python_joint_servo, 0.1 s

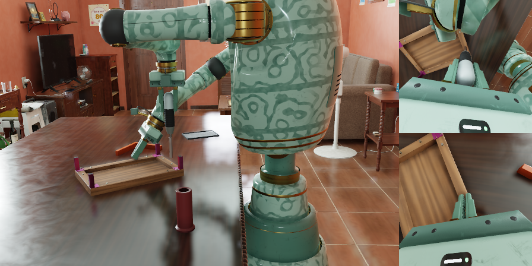R joints 62 13 -97 79 45 -50 -119, 510 39 38, 44 38 -81, 64 -77 -1, 4. L joints 95 24 -101 117 112 -94 50, 363 50 221, 1 -3 -100, -95 -30 0, 32. Torso joints 370. Base. Camera -227 1250 483, 36 -90 -26, -93 -37 -3
right.servo_j([1.083, 0.235, -1.690, 1.375, 0.779, -0.865, -2.069])
right.gripper.move(0.004)
left.servo_j([1.655, 0.412, -1.763, 2.046, 1.949, -1.641, 0.871])
left.gripper.move(0.032)
torso.move(0.370)
base.move(0.000, 0.000, 0.000)

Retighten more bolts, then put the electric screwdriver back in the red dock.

right.servo_j([1.083, 0.232, -1.693, 1.367, 0.783, -0.863, -2.074])
right.gripper.move(0.007)
left.servo_j([1.657, 0.412, -1.761, 2.046, 1.953, -1.641, 0.870])
left.gripper.move(0.023)
